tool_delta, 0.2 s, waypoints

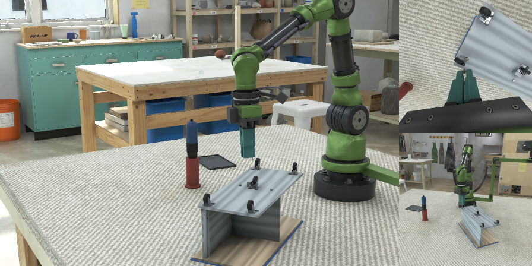R 113 370 1352, 3 100 -2, 21 -3 -98, 6. Camera 540, 0 23 97, 100 2 0

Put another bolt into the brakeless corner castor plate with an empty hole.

R501498507500502499494
